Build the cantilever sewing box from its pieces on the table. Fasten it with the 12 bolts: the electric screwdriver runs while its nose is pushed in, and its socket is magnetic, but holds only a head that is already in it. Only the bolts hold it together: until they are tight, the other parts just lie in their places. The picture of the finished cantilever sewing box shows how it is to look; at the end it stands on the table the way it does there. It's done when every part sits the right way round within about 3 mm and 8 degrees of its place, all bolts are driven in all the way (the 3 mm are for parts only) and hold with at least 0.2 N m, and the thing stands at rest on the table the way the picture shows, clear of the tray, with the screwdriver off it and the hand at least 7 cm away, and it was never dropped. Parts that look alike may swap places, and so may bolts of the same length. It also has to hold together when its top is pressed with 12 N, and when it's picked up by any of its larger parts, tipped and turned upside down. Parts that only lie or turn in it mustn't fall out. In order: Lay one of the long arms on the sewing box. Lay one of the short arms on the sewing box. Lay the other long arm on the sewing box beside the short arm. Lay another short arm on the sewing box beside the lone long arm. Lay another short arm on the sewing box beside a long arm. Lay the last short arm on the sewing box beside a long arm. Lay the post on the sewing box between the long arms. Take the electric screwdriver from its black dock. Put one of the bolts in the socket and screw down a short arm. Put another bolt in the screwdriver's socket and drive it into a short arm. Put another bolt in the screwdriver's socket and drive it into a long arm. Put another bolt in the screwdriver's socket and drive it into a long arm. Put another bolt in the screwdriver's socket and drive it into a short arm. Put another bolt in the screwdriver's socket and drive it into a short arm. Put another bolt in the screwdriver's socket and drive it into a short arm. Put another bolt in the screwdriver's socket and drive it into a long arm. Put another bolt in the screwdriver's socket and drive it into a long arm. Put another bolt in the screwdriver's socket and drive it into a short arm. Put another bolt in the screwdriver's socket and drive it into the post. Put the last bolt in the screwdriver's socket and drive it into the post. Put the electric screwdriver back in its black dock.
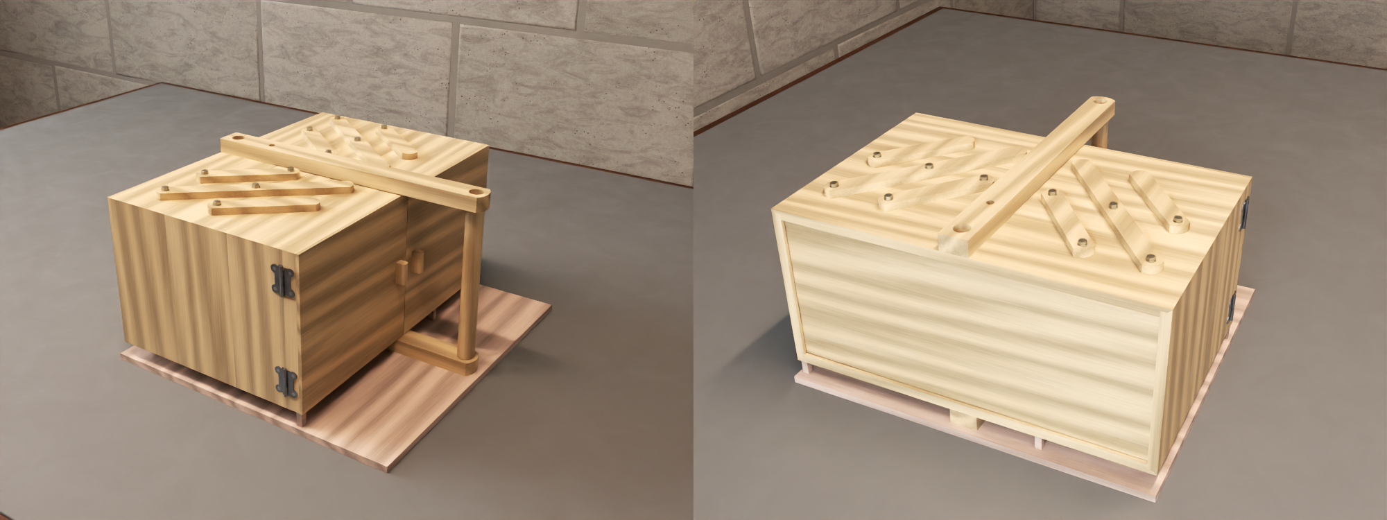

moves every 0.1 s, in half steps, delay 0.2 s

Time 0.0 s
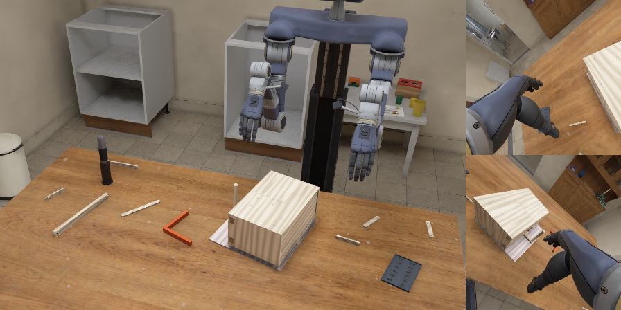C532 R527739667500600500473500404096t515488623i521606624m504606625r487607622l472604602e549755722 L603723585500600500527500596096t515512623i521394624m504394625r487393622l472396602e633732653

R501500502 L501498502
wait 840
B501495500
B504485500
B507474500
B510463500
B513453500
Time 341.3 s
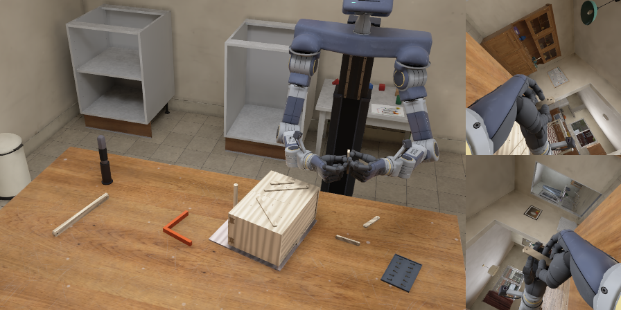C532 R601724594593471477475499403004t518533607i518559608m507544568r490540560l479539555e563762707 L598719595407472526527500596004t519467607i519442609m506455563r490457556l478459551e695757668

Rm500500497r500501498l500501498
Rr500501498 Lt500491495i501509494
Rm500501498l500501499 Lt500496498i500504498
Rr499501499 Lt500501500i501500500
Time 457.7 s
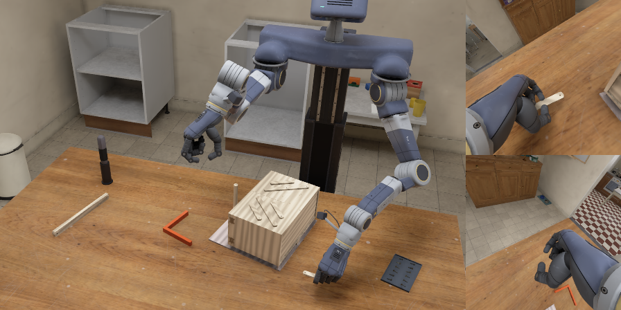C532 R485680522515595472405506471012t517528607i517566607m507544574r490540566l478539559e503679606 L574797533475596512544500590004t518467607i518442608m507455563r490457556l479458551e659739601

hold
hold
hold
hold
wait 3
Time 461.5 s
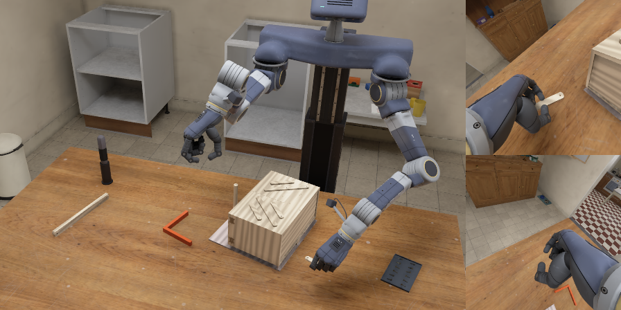C532 R485680522515595472405506471012t517528607i517566607m507544574r490540566l478539559e503679606 L573781537482596520576501565004t518467607i518442608m507455563r490457556l479458551e663731593

L486436547501558502500
L486444555501558502500
L484450560501558502500
L483454566501558502500
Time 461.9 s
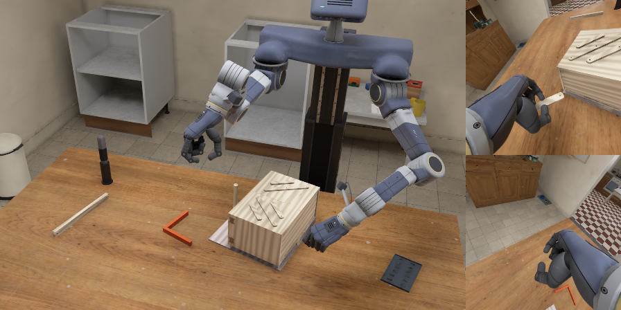C532 R485680522515595472405506471012t517528607i517566607m507544574r490540566l478539559e503680606 L571768547491596526597502525004t518467607i518442608m507455563r490457556l479458551e661724587

L482460568501558502500e471474473
L481464571501558502500
L481468571501558502500
L480474574501556502500
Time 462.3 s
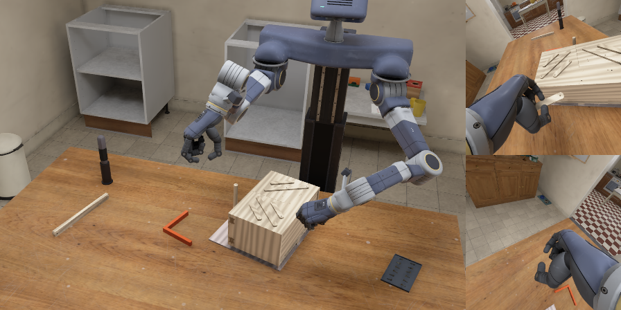C532 R485680522515595472405506471012t517528607i517566607m507544574r490540566l478539559e503679606 L568759560500596527599504486004t518467607i518442608m507455563r490457556l479458551e657720583

L481482578503556501500e451482480
L482486580502558499500
L481488578500558500500
L481494578501556502500
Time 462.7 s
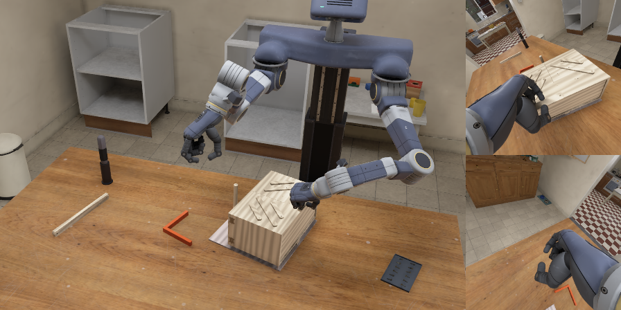C532 R485680522515595472405506471012t517528607i517566607m507544574r490540566l478539559e503680606 L563754577511596525583505445004t518467607i518442608m507455563r490457556l479458551e648716578

L481500578503556501500
L482508577503556501500e430490499
L484516572503554501500
L486524559503546501500
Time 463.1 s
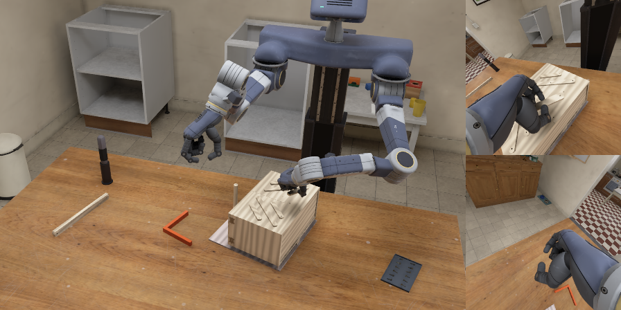C532 R485680522515595472405506471012t517528607i517566607m507544574r490540566l478539559e503679606 L559754596522596518546506412004t518467607i518442608m507455563r490457556l479458551e631714576

L490530547502538499500
L496528533500526500500
L498524520501516502500
L501518509501508502500
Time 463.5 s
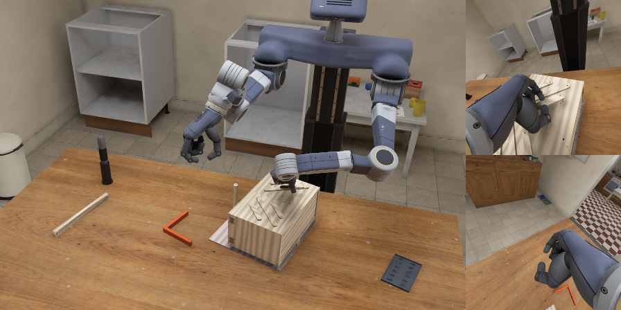C532 R485680522515595472405506471012t517528607i517566607m507544574r490540566l478539559e503679606 L556760606526596512518507402004t518467607i518442608m507455563r490457556l479458551e620715579

L502512503
L503506501
L503504501
hold
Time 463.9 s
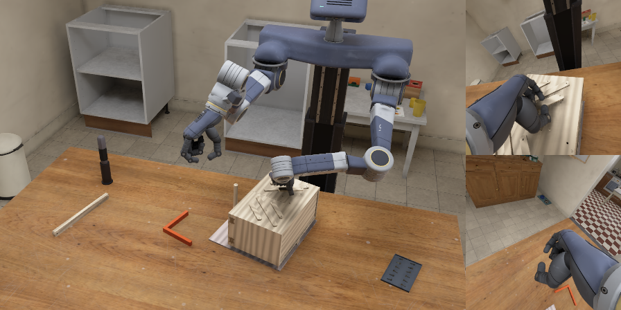C532 R485680522515595472405506471012t517528607i517566607m507544574r490540566l478539559e503679606 L556763607526596511514508401004t518467607i518442608m507455563r490457556l479458551e618715580

L501502502
hold
hold
hold
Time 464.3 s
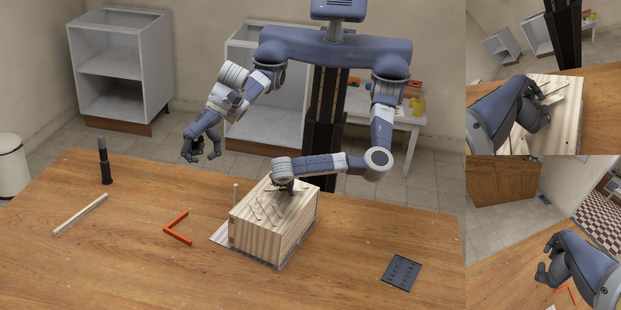C532 R485680522515595472405506471012t517528607i517566607m507544574r490540566l478539559e503679606 L556764607526596511515508401004t518467607i518442608m507455563r490457556l479458551e618716580

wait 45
L502502503499500498500
L502508503500502496500
L504512502500502493500
L504514502500502493500
L502514503499502494500
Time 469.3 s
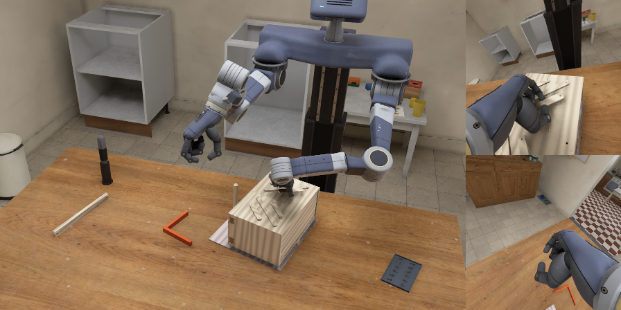C532 R485680522515595472405506471012t517528607i517566607m507544574r490540566l478539559e503679606 L556765607528595511514507401004t518467607i518442608m507455563r490457556l479458551e617716581

L502510503500502496500
L504506502e495494499
L503504501
L503502501
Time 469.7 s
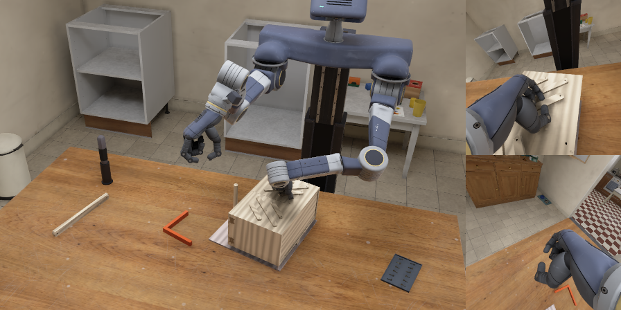C532 R485680522515595472405506471012t517528607i517566607m507544574r490540566l478539559e503680606 L556768607533594511513507401004t518467607i518442608m507455563r490457556l479458551e615716581

L502502503
L501502502
L501502502
L504502502
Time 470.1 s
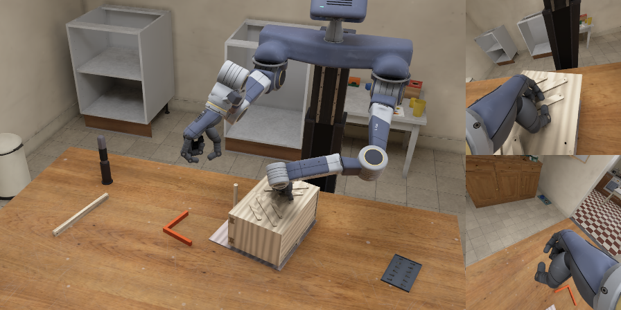C532 R485680522515595472405506471012t517528607i517566607m507544574r490540566l478539559e503679606 L556769607533594511513507401004t518467607i518442608m507455563r490457556l479458551e615716581

hold
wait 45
Lt500493497i502508496
Lt500498499i500503499
Lt500501500i500499500
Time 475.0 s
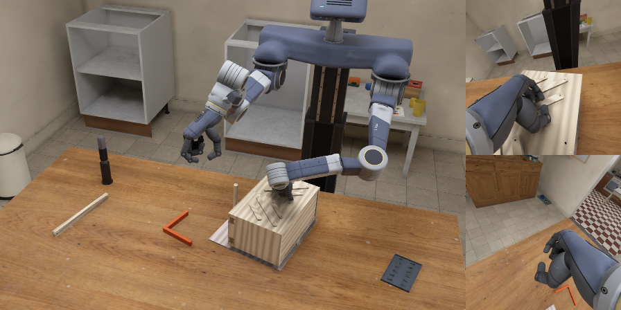C532 R485680522515595472405506471012t517528607i517566607m507544574r490540566l478539559e503679606 L556769607533594511513507401004t518467607i518442608m507455563r490457556l479458551e615716581

Lt500503501i499498500
Lt500504501i500496500
Lt500505500i499494500m500500501r500500501
Lt500506501i499492500m500501505r500503503l500501501
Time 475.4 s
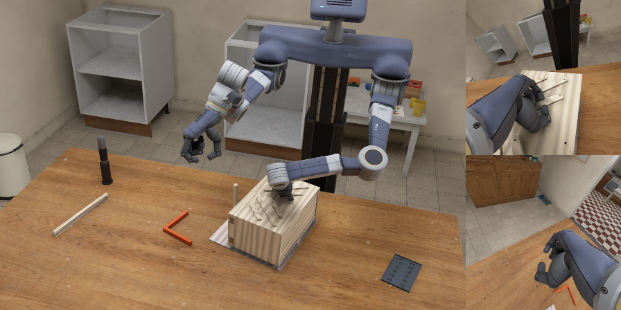C532 R485680522515595472405506471012t517528607i517566607m507544574r490540566l478539559e503679606 L557769607533594511513507401006t518469607i518441608m507455563r490457556l479458551e615716581

Lt499506500i499495499m500502507r500502506l500502505
Lm500501507r500501504l500501504
Lm500500506r500500503l501501506
L501500502i500499500r500499504
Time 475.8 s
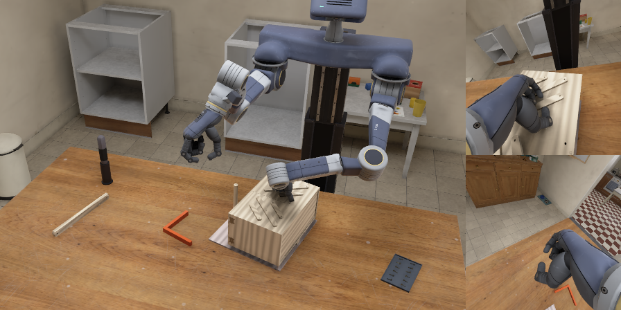C532 R485680522515595472405506471012t517528607i517566607m507544574r490540566l478539559e503679606 L557769607533594511513507401013t518473606i518434608m507456567r490460559l478460552e615716581

L501496502l500501504
L501488502m500500501r500500502
L503470501t500498500i500501500r500500502l500500501
L503454501t500496500r500501501
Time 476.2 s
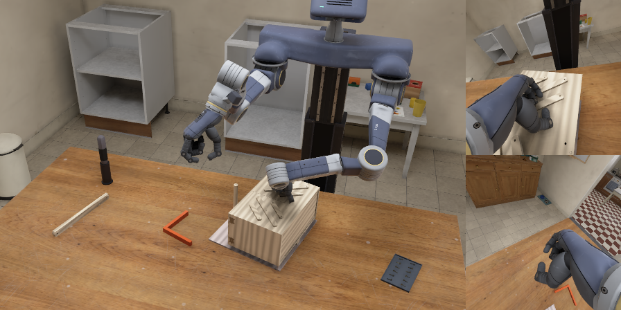C532 R485680522515595472405506471012t517528607i517566607m507544574r490540566l478539559e503679606 L557769607533594511513507401016t517476606i517433607m507456573r490459564l479461559e615716581

L501452502r500501501
L501460502
L503478501
L503494501
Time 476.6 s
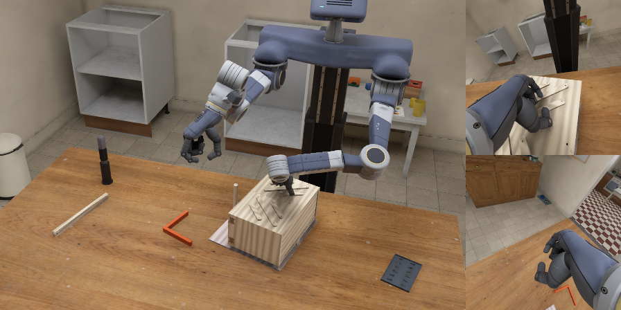C532 R485680522515595472405506471012t517528607i517566607m507544574r490540566l478539559e503679606 L556761607532594511513507401013t517473607i517434607m507457574r490460566l479461560e615713580

hold
hold
hold
hold
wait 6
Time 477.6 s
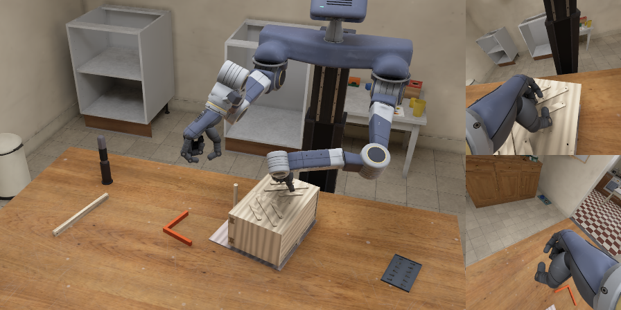C532 R485680522515595472405506471012t517528607i517566607m507544574r490540566l478539559e503679606 L556758607533594511513507401012t517472607i517434607m507457574r490460566l479461560e615713580

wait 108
B501495500
B504484500
B507471500
B509461500
B511452501
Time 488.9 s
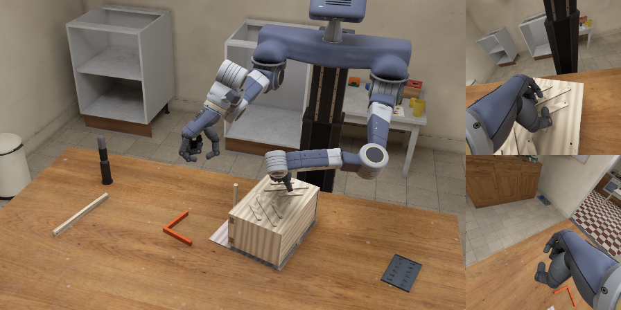C532 R481679522514595472405506471012t517528607i517566607m507544574r490540566l478539559e497679606 L551758607532594511513507401012t517472607i517434607m507457574r490460566l479461560e608713580

B513447501
B513445500
B512447500
B511452501
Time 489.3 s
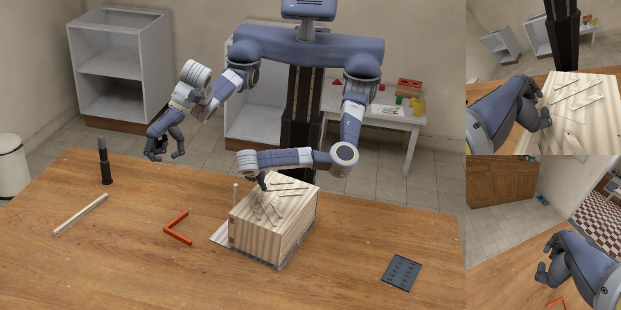C532 R454680523515595472405507471012t517528607i517566607m507544574r490540566l478539559e473679607 L526758609533594511513507401012t517472607i517434607m507457574r490460566l479461560e585713581

B510460501
B507470500
B504482500
hold
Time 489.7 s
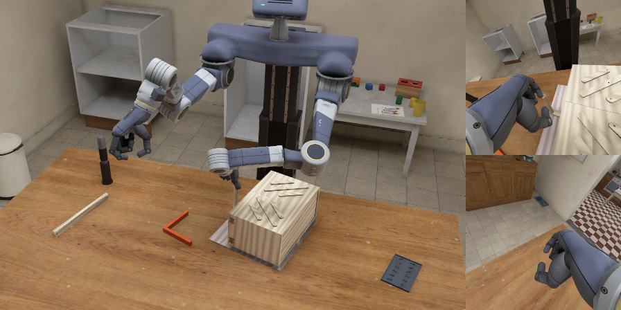C532 R437680524515595472405507470012t517528607i517566607m507544574r490540566l478539559e458679608 L508758609533594511513507401012t517472607i517434607m507457574r490460566l479461560e570713582

hold
hold
hold
hold
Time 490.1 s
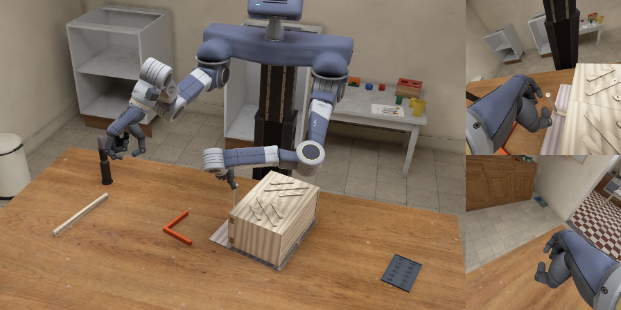C532 R436679524515595472405506470012t517528607i517566607m507544574r490540566l478539559e453679608 L507758609532594511513507401012t517472607i517434607m507457574r490460566l479461560e566713582

hold
hold
hold
hold
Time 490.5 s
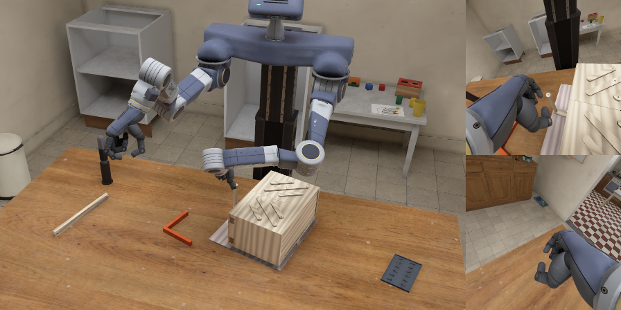C532 R434680524515595472405507470012t517528607i517566607m507544574r490540566l478539559e453679608 L506758610533594511513507401012t517472607i517434607m507457574r490460566l479461560e565713582

hold
hold
hold
hold
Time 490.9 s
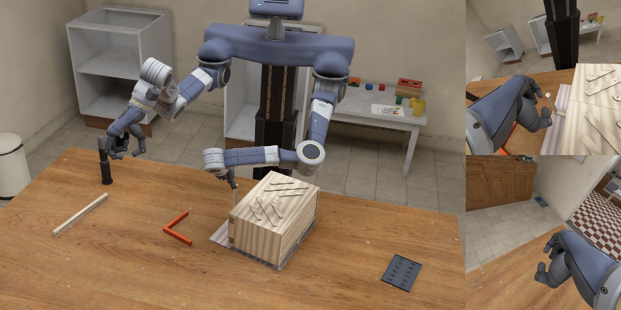C532 R435680524515595472405506470012t517528607i517566607m507544574r490540566l478539559e453679608 L506758610533594511513507401012t517472607i517434607m507457574r490460566l479461560e565713582

Ri500501502
Rt501496506i499507509m499500508
Rt501483516i500521517m498508529
Rt500470516i504532514m499535546
Rt500468509i505529506m500557540
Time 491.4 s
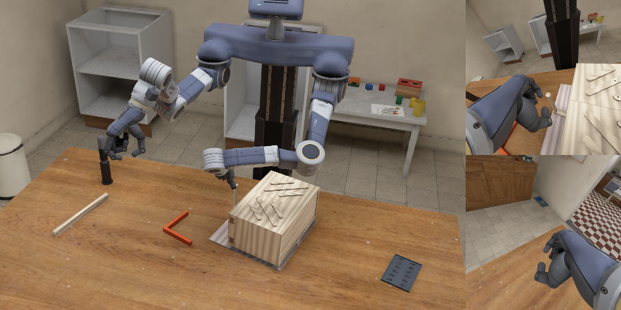C532 R435680524515595472405506470017t517525611i517571615m506543579r490540566l478539559e453679608 L506758610533594511513507401012t517472607i517434607m507457574r490460566l479461560e565713582

Rt499478501i506516500m502551520
Rt498490499i504506499m502527503
Rt498496499m501511499
hold
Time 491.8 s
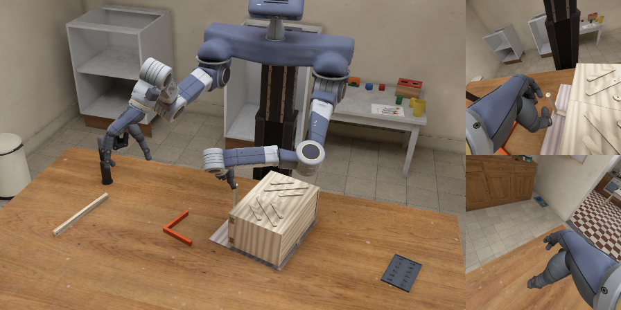C532 R435680524515595472405506470093t517492624i522604625m506595626r490540566l478539559e453679608 L506758610533594511513507401012t517472607i517434607m507457574r490460566l479461560e565713582

hold
hold
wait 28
R499502503
R494506506500502500500
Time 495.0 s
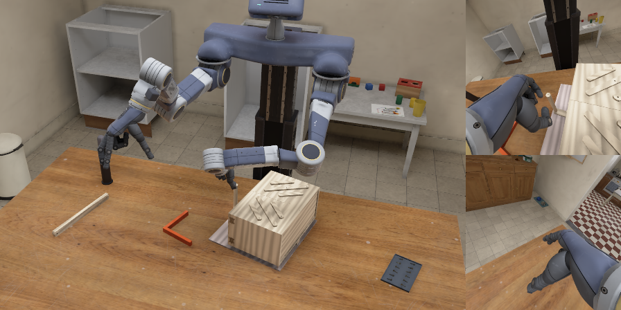C532 R435680524515595472405506470096t516488623i524605624m507606625r490540566l478539559e453679608 L506758610533594511513507401012t517472607i517434607m507457574r490460566l479461560e565713582

R483514507500504500500t499508501i500492501m500491500
R471528510503506501500t499511501i500488501m500488500
R459542512503510501500t500514501i500488500m500488500
R447554517503512501500t500512500i500490500m500488500
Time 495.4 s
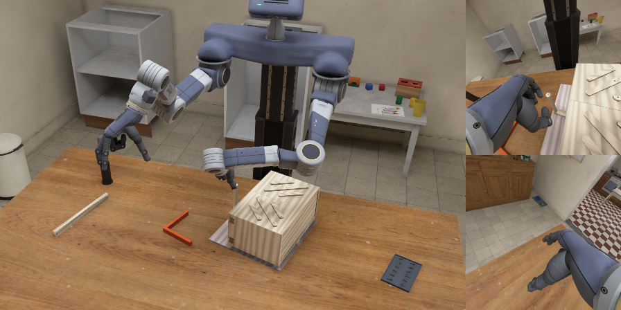C532 R431684525514595473404507473088t515495624i524597626m507598625r490540566l478539559e451682609 L506758610533594511513507401012t517472607i517434607m507457574r490460566l479461560e565713582

R440562523504514500500t500512500i500489500m500488500
R435566528504514500500t500505500i500497500m500498500
R436566530503514501500t501519499i499491500m500492499r500500498l501501499
R440566532504514502500t502534494i499483498m499484497r500500497l501501497
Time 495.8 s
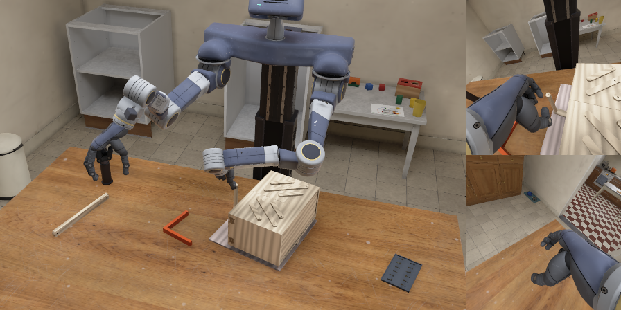C532 R419695529512596474402507482062t515508624i524585626m507585625r490540566l478539559e447688612 L506758610533594511513507401012t517472607i517434607m507457574r490460566l479461560e565713582

R442564536505514501500t504543487i498477496m499477495
R443564538504514500500t499488501i501504500m500503501r500500502l500500502
R443566542503516501500r500500502l500500502
R445566546504516502500r500500502
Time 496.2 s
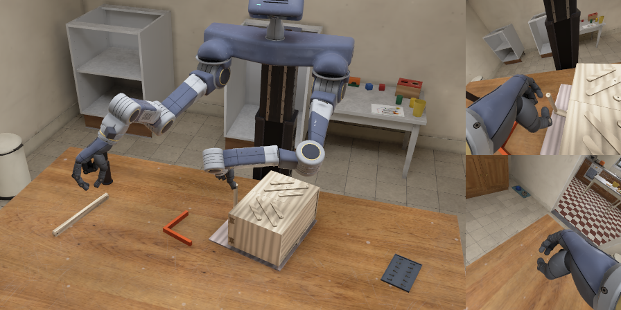C532 R403713537509597476400507494012t517542618i522568624m506569622r490540563l479540557e441700619 L506758610533594511513507401012t517472607i517434607m507457574r490460566l479461560e565713582

R449564548505514501500r500500501l500499501e480532533
R451564551505514501500
R453564555505514501500l500500501
R457564557505514501500
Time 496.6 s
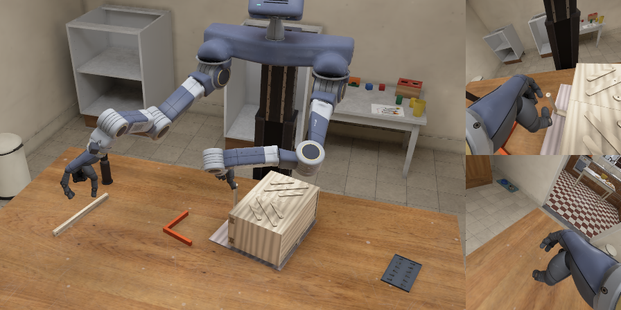C532 R390728547505598479400507506053t515513624i524581625m506581625r490540566l479539559e437708626 L506758610533594511513507401012t517472607i517434607m507457574r490460566l479461560e565713582

R458564559504514500500
R460562563504514500500
R464562565505514501500
R466564566507514500500
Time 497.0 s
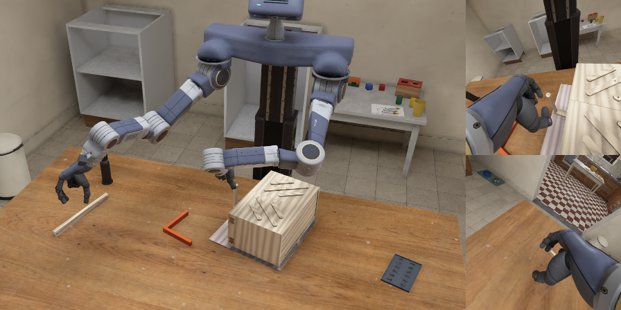C532 R381741559503598482401506516053t515513624i524581625m506581625r490540566l479539560e435715632 L506758610533594511513507401012t517472607i517434607m507457574r490460566l479461560e565713582

R469562566507514500500
R471560570505514501500
R476560574505512501500
R480558577507512500500
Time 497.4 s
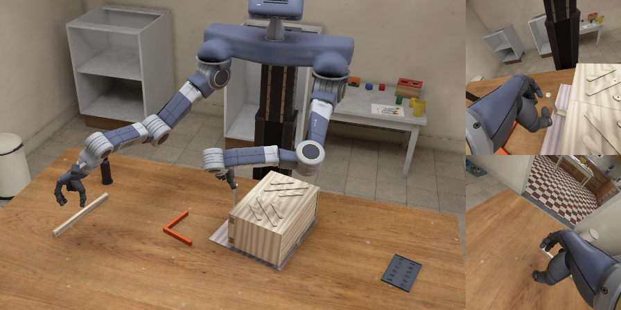C532 R372757576501599487404505528053t515513624i524581625m506581625r490540566l479539560e435725643 L506758610533594511513507401012t517472607i517434607m507457574r490460566l479461560e565713582

R484556576506514499500e504526539
R486554575504514500500
R490556578507514500500
R494554577507512500500
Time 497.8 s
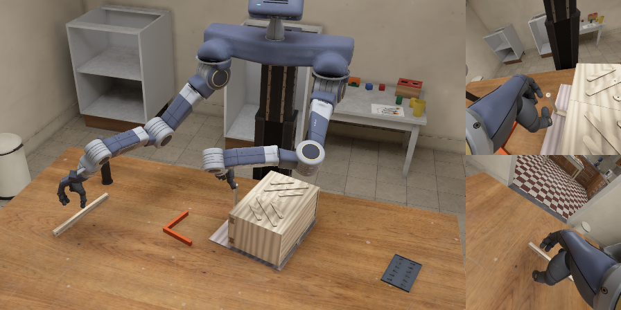C532 R368769590501600491407504537053t515513624i524581625m506581625r490540566l479539560e436730650 L506758610533594511513507401012t517472607i517434607m507457574r490460566l479461560e565713582

R497552578507512500500
R499550577507512500500
R501544569506510499500
R504536558504510500500
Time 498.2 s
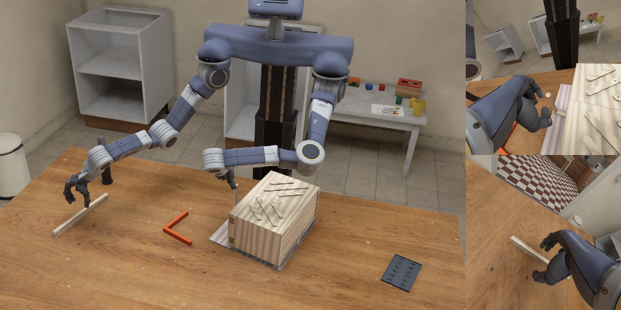C532 R366783610500600497412501547053t515513624i524581625m506581625r490540566l479539560e441739661 L506758610533594511513507401012t517472607i517434607m507457574r490460566l479461560e565713582

R504526542504508500500
R503516526e500502512
R504508514
R503500505
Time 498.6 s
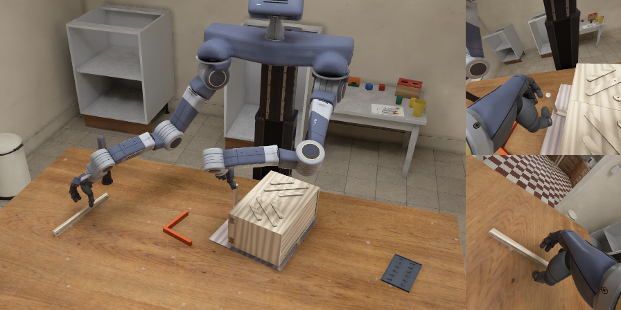C532 R366790620501600500414501551053t515513624i524581625m506581625r490540566l479539560e444742665 L506758610533594511513507401012t517472607i517434607m507457574r490460566l479461560e565713582

hold
hold
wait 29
R501500502
R500514504501502502500
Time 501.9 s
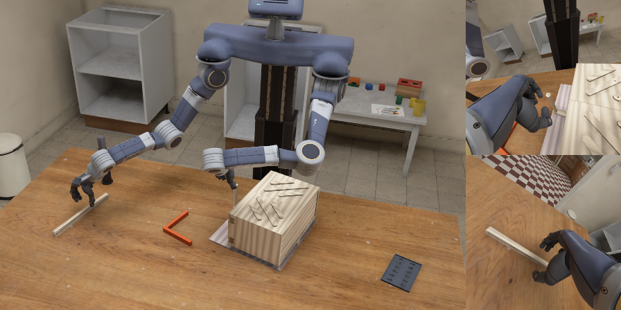C532 R366790620501600500414501551053t515513624i524581625m506581625r490540566l479539560e444742665 L506758610533594511513507401012t517472607i517434607m507457574r490460566l479461560e565713582

R500530504
R500540504
R500542504
R502536503
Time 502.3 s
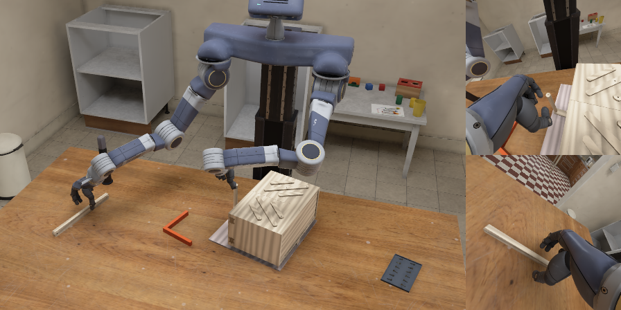C532 R366796621500600500415500552053t515513624i524581625m506581625r490540566l479539560e444742665 L506758610533594511513507401012t517472607i517434607m507457574r490460566l479461560e565713582

R504526500
R508512498
R510502497
R511496496
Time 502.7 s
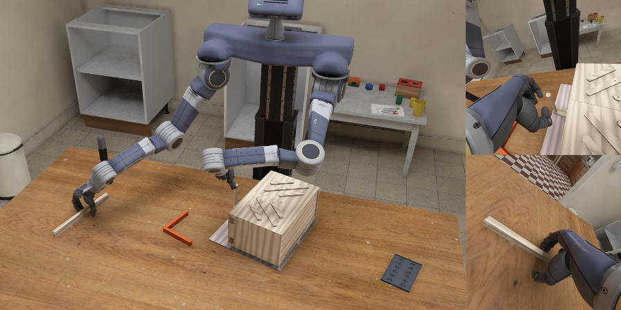C532 R366802621500600500415500552053t515513624i524581625m506581625r490540566l479539560e445742664 L506758610533594511513507401012t517472607i517434607m507457574r490460566l479461560e565713582

R511496496
R511496496
R511496496
R511496496
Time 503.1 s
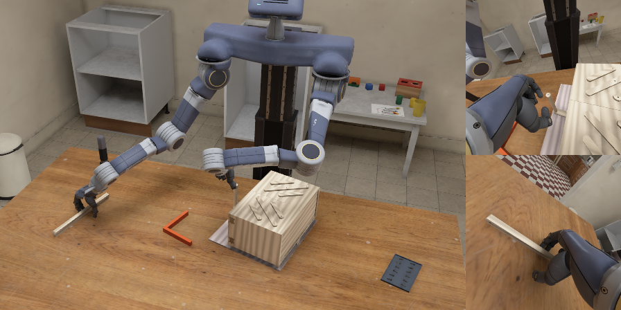C532 R368802620500600500415500552054t515513624i524581625m506581625r490540566l479539560e446743664 L506758610533594511513507401012t517472607i517434607m507457574r490460566l479461560e565713582

R511496496
R511496498
R507496500
hold
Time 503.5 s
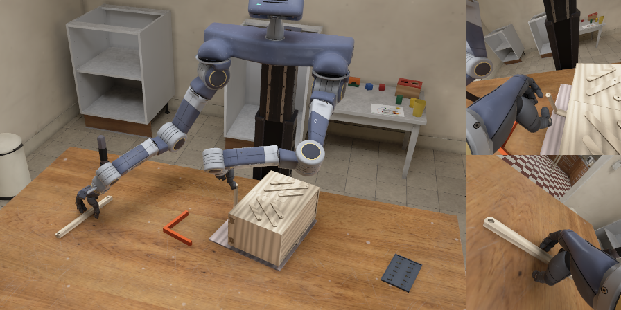C532 R370802618500600500415500552054t515513624i524581625m506581625r490540566l479539560e447743664 L506758610533594511513507401012t517472607i517434607m507457574r490460566l479461560e565713582

R503498501
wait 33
R501498502
R494498506
R487500510
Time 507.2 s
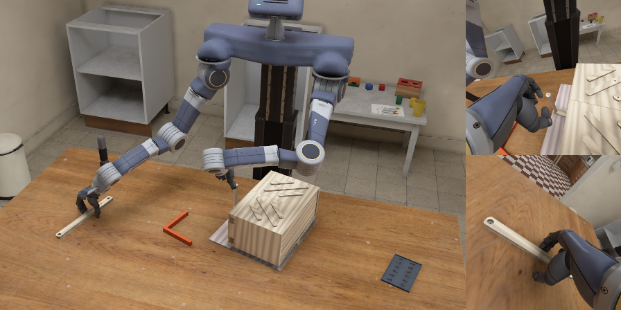C532 R370802618500600500415500552054t515513624i524581625m506581625r490540566l479539560e447743664 L506758610533594511513507401012t517472607i517434607m507457574r490460566l479461560e565713582

R484504512
R485510511
R493512508
R499512503
